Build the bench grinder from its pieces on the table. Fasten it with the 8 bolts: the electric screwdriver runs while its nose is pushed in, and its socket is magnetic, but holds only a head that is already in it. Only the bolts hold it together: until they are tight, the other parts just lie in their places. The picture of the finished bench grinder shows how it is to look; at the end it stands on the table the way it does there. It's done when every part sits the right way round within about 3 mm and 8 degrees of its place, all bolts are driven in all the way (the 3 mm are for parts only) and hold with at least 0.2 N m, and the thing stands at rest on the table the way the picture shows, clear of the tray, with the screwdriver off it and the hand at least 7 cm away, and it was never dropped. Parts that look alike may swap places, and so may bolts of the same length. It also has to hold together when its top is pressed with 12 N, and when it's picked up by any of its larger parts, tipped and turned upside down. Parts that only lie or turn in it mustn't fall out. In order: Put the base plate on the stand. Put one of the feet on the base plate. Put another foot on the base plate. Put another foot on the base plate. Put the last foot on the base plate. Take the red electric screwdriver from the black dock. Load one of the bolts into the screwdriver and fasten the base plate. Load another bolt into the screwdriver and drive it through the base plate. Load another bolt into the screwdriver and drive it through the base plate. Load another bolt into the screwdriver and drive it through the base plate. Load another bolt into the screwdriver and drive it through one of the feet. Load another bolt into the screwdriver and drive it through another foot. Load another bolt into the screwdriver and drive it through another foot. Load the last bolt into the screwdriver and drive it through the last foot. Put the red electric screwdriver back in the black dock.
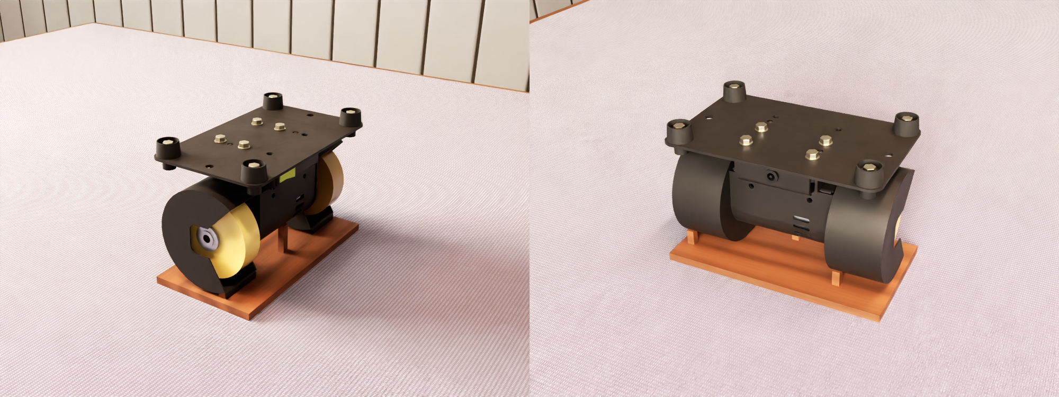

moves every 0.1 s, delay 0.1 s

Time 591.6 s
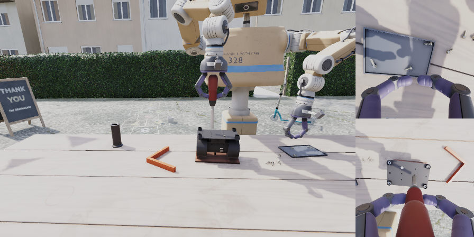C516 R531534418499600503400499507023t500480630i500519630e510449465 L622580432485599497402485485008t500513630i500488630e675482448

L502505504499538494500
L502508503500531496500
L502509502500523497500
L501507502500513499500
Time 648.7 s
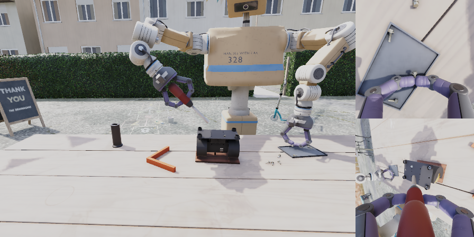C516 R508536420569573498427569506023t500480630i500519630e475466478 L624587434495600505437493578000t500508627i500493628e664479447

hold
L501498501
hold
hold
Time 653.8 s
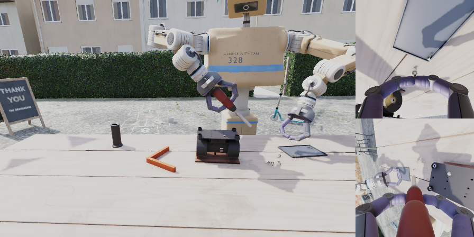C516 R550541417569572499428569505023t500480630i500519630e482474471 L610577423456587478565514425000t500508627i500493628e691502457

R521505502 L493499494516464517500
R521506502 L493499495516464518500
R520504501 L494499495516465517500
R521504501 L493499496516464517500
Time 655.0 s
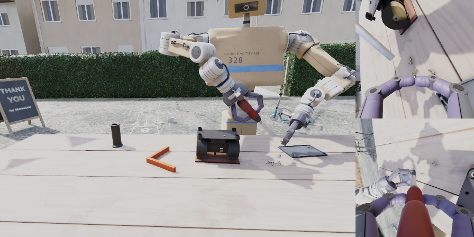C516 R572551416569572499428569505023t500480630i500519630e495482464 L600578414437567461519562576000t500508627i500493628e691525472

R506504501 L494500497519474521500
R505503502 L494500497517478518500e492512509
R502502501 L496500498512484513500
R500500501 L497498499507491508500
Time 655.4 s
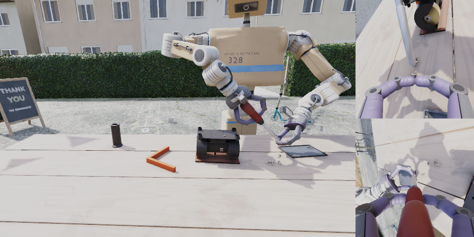C516 R574553416569572499428569505023t500480630i500519630e497483463 L598578412434561456477540589000t500508627i500493628e689531477

R501500501 L498498500503496504500
R501500501 L500498501500499501500
hold
R501498502 L501498501500500500500
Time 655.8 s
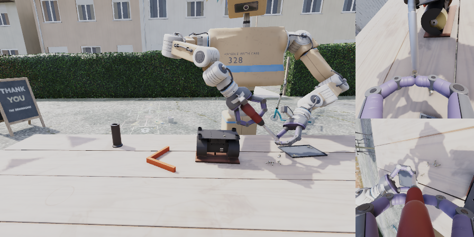C516 R574554415569572499428569505023t500480630i500519630e497484463 L597578412434560455473536589000t500508627i500493628e688532478

L500498501
hold
hold
hold
hold
hold
hold
hold
hold
hold
hold
hold
hold
hold
hold
hold
hold
hold
hold
hold
hold
hold
hold
hold
hold
hold
hold
Lt500491495
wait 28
R500499501
R500501499
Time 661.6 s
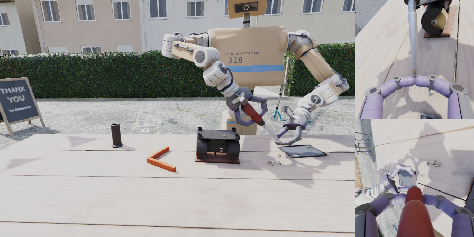C516 R574554416569572499428569505023t500480630i500519630e497484463 L597578412434560456473536589000t500508627i500493628e688532478

R501501499
R501500500
R500500501
R500499501
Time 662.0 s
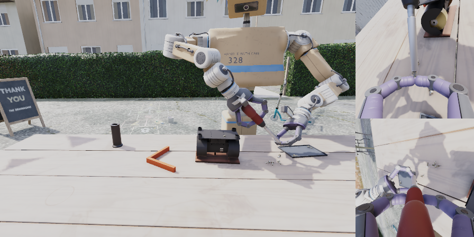C516 R575555415569572499428569505023t500480630i500519630e498485463 L597578412434560456473536589000t500508627i500493628e688532478

R501499501498499500500
R501498501495495501500
R500498501496496501500
R500498501501502500500
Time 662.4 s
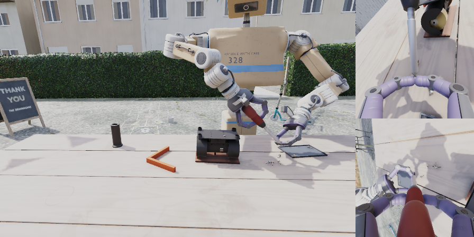C516 R575555414569573499427569499023t500480630i500519630e499484462 L597578412434560455473536589000t500508627i500493628e688532478

R500499502506506500500
R500499502508508500500
R500499501506506500500
R500499501501501500500
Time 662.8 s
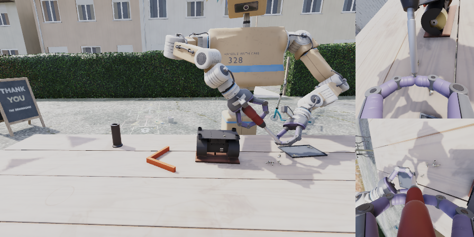C516 R575556414569572499428569512023t500480630i500519630e499485462 L597578412434560456473536589000t500508627i500493628e688532478

R500498502497497500500
R500497503496496500500
R500497502496497500500
hold
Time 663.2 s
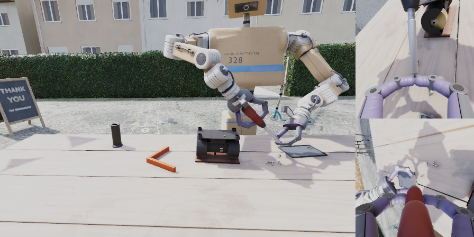C516 R575556415569572499428569506023t500480630i500519630e498485463 L597578412434560456473536589000t500508627i500493628e688532478

hold
R499498502
hold
hold
hold
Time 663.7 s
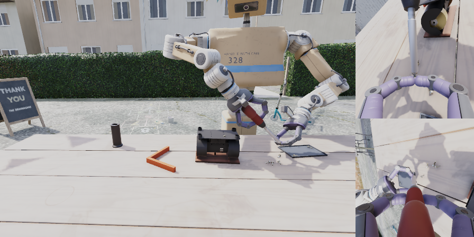C516 R575556415569572498428569505023t500480630i500519630e498485463 L597578412434560456473536589000t500508627i500493628e688532478

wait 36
R499497501
hold
R499497502
hold
R500498501 Li500516487
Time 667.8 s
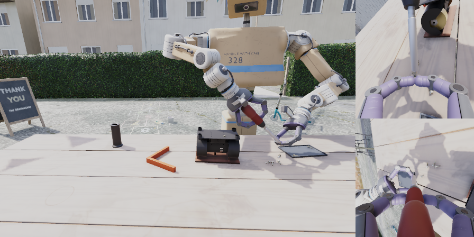C516 R575555415569572498428569505023t500480630i500519630e498485463 L597578412434560456473536589000t500508627i500493628e688532478

R501498501
R502498501497496501500
R501498501493492501500
R500498501490491500500
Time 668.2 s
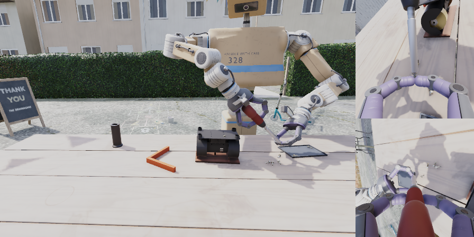C516 R575555415569573499427569498023t500480630i500519630e499484462 L597578412434560455473536589000t500507627i500493628e688532478

R500498502490491500500
R500498502492493501500
R500498502494495501500
R500498501500500500500
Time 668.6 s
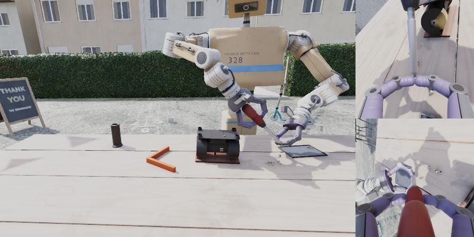C516 R575555415568573498428567481023t500480630i500519630e498483462 L597578412434560456473536589000t500507627i500493628e688532478

R500499500506506499500
R501499501509509499500
R501499502510509500500
R501499502510509500500
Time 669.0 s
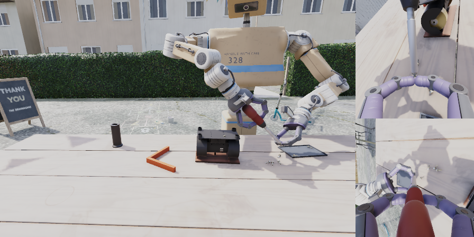C516 R575556415569573499427569497023t500480630i500519630e499484462 L597578412434560456473536589000t500507627i500493628e688532478

R501498502510510500500
R500498502510510500500
R499498501509509499500
R499497501509509499500
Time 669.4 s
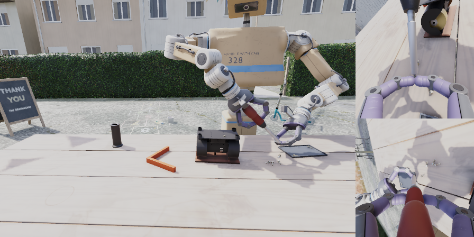C516 R576556415570572499429569518023t500480630i500519630e499486462 L597578412434560456473536589000t500507627i500493628e688532478

R499497501509510500500
R499497501506507500500
R499496502
R499497502501500500500
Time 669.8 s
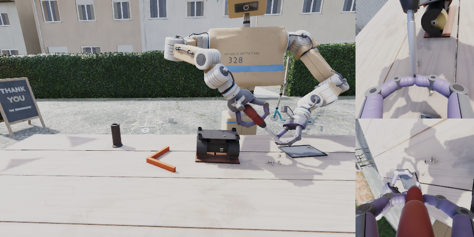C516 R576555415570572499432567531023t500480630i500519630e499487463 L597578412434560456473536589000t500507627i500493628e688532478

R499497501
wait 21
Lt500492495
hold
hold
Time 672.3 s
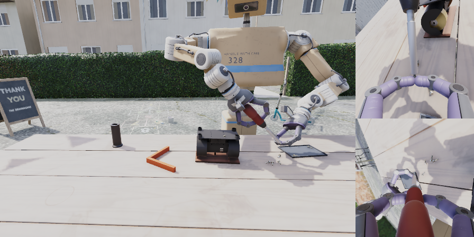C516 R576555415570572500432566531023t500480630i500519630e499487462 L597578412434560456473536589000t500508627i500493628e688532478

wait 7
L501500501t500494497i500512491
Lt500498499i500504498
Lt500501500i500499500
Lt500502500i500498500
hold
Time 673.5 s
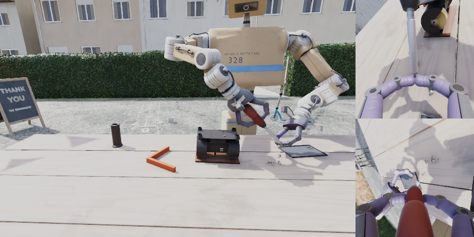C516 R575555415570572500432566531023t500480630i500519630e499486462 L597578412434560456473536589000t500508628i500493628e688532478

Li500498500
Lt500502501i500498501
Lt500502502i500497502
R499497502 Lt500503502i500497502
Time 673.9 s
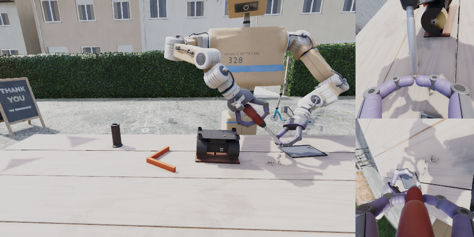C516 R575555415570572500432566531023t500480630i500519630e499486462 L597578412434560456473536589003t500510628i500491629e688532478

R496494503
R491490503
R485483502499499502500
R480476502499498505500 Li500499500
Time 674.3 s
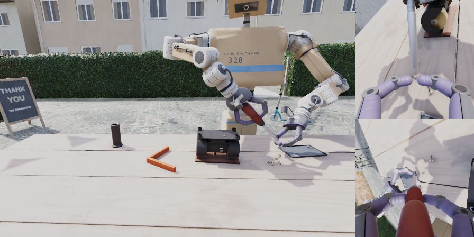C516 R573553415570572500432566531023t500480630i500519630e496484464 L597578412434560456473536589007t500513630i500488630e688532478

R477469502499497509500
R476464502499496512500 L500498501500500499500
R477463502499495515500 L502496502500501496500
R476462502499495517500 L505493504501502493500
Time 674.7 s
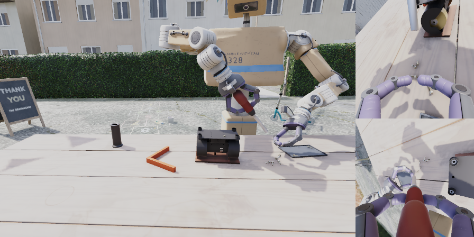C516 R562540416559581501422557526023t500480630i500519630e495469464 L597578412434561456473536589008t500513630i500488630e688531477

R474460500499494519500 L508489505501504488500
R471461500499494519500 L510488506502505484500
R468467499499494518500 L511486507503505482500
R465475498499494518500 L511484508503506480500
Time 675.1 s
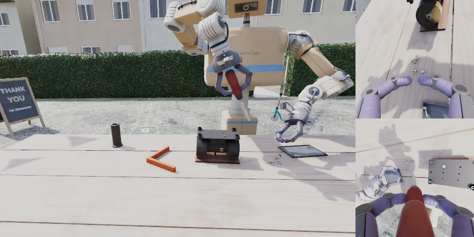C516 R549524415535593504408534518023t500480630i500519630e505451465 L601574414445573460486539591009t500513630i500488630e687525470

R465488498498494518500 L513484507503507479500
R467501499498495518500 L513484507504507479500e478464467
R472514499499496516500 L515485508504506479500e478456467
R479522499499496513500 L518487508505506478500e478453471
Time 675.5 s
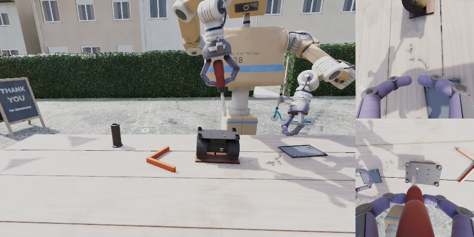C516 R534522414510599504401510510023t500480630i500519630e514446465 L607568417465588467506537593009t500513630i500488630e680511457

R489523500499497509500 L520489510506507479500e479449475
R496519501 L522491512507508480500e482446479
R500512501499500502500i500478487 L529495515508508481500e487452486
R500506502 L534500518509509483500e493463492
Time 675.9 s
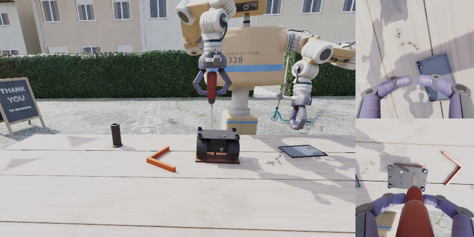C516 R529532413500600504400500507023t500480630i500519630e515450463 L617566421490597476526526593009t500513630i500487630e674490449

R501501502 L536508519510511487500e501474496
L536517519511513490500e507483499
L533525516511514495500e512493502
L529531513510513500500
